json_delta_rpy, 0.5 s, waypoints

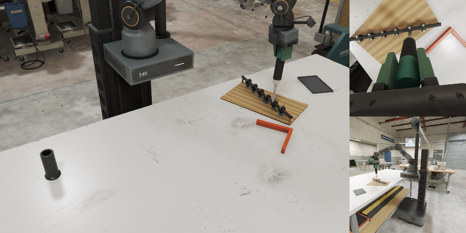R 514 349 244, 3 19 -98, 99 -16 0, 30. Base. Camera 1267 -544 732, -71 42 -57, 51 86 -1

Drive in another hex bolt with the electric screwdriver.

{"arm": {"position": {"x": -0.8, "y": 0.5, "z": -5.6}, "rotation": {"roll": 0.1, "pitch": 0.1, "yaw": 0.0}, "grip": 0.00}}
